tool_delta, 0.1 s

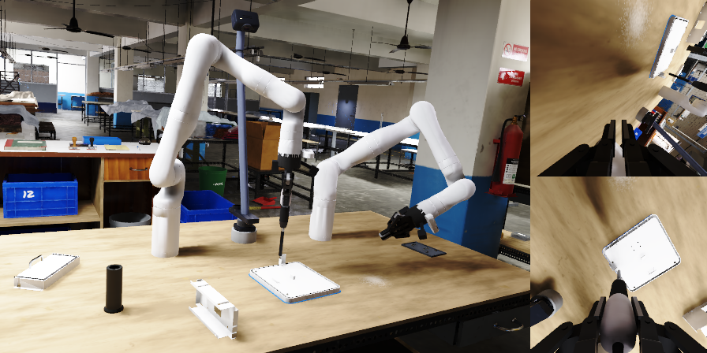R 91 303 1337, 0 100 1, -3 1 -100, 34. L 478 442 1493, -80 60 2, -54 -71 -44, 8. Camera 551, 1 18 98, 100 -8 0

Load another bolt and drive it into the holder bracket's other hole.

R500500499500500500466 L493488488507504475501
